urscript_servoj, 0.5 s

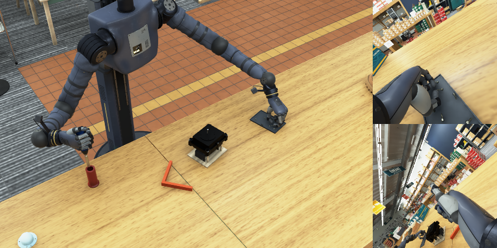R joints -18 25 63 101 125 -81 20, 328 -467 287, 33 94 11, 93 -34 11, 0, tips 65 95 79, 22 44 80, 5 41 78, -11 40 77, -29 48 77. L joints 49 30 -43 50 68 -43 -13, 711 273 7, 4 -19 -98, -97 24 -9, 2, tips 18 -35 106, 19 -59 108, 6 -43 74, -10 -40 67, -21 -39 60. Torso joints 679. Base. Camera 1391 -1172 1415, -48 56 -67, 76 64 -1
servoj([-0.3181, 0.4333, 1.1011, 1.7668, 2.1892, -1.4086, 0.3526]) # right
rq_move(255) # right
set_thumb([0.065, 0.095, 0.079]) # right
set_index([0.022, 0.044, 0.080]) # right
set_middle([0.005, 0.041, 0.078]) # right
set_ring([-0.011, 0.040, 0.077]) # right
set_little([-0.029, 0.048, 0.077]) # right
servoj([0.8509, 0.5149, -0.7487, 0.8648, 1.1790, -0.7483, -0.2187]) # left
rq_move(250) # left
set_thumb([0.018, -0.035, 0.106]) # left
set_index([0.019, -0.059, 0.108]) # left
set_middle([0.006, -0.043, 0.074]) # left
set_ring([-0.010, -0.040, 0.067]) # left
set_little([-0.021, -0.039, 0.060]) # left
set_torso([0.679])
set_base([0.000, 0.000, 0.0000])

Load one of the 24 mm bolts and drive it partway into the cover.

servoj([-0.3185, 0.4360, 1.0994, 1.7700, 2.1853, -1.4061, 0.3531]) # right
set_thumb([0.064, 0.096, 0.080]) # right
set_index([0.022, 0.043, 0.074]) # right
set_middle([0.005, 0.041, 0.072]) # right
set_ring([-0.011, 0.040, 0.072]) # right
set_little([-0.029, 0.047, 0.075]) # right
servoj([0.8537, 0.4879, -0.7454, 0.8058, 1.1959, -0.7312, -0.2733]) # left
set_thumb([0.018, -0.034, 0.106]) # left
set_ring([-0.010, -0.041, 0.066]) # left
set_base([0.000, 0.000, -0.0002])
